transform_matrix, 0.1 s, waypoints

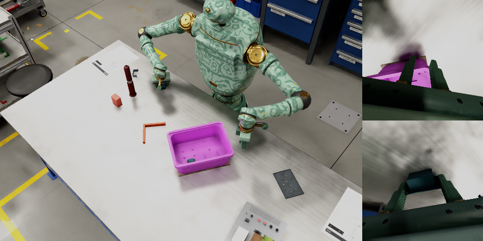R 310 -297 27, -20 -27 -94, 80 -60 0, 62. L 431 429 173, 0 0 -100, 87 50 0, 29. Base. Camera 1294 934 1521, -43 -48 -76, -69 72 -6
right matrix: 0.568 0.797 -0.204 0.310 0.750 -0.604 -0.269 -0.297 -0.338 0.000 -0.941 0.027; gripper: 0.062
left matrix: -0.501 0.865 0.001 0.431 0.865 0.501 0.000 0.429 -0.001 0.001 -1.000 0.173; gripper: 0.029
base: 0.000 0.000 0.000

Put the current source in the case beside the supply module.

right matrix: 0.568 0.798 -0.203 0.310 0.751 -0.603 -0.269 -0.298 -0.337 0.000 -0.941 0.027; gripper: 0.051
left matrix: -0.501 0.865 0.001 0.431 0.865 0.501 0.000 0.430 0.000 0.001 -1.000 0.173
